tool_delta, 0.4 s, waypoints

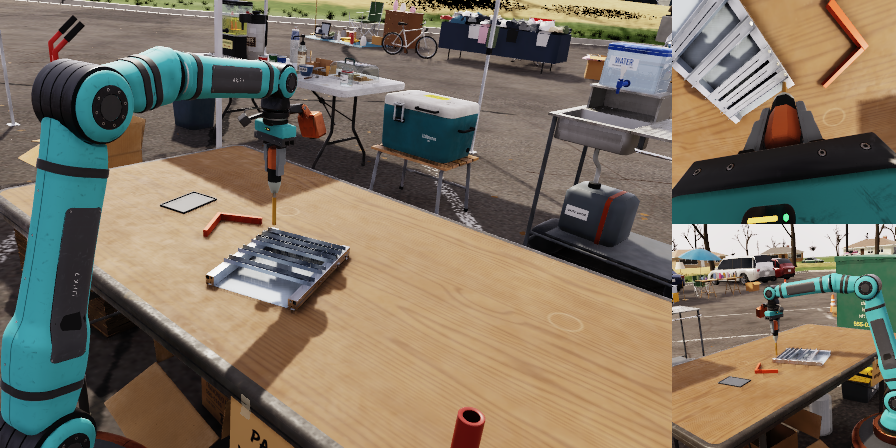R -124 453 1372, 1 100 0, -71 1 70, 34. Base. Camera 659, 3 40 92, 100 -8 0

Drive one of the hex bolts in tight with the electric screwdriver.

R511506503499502500490 B500500500
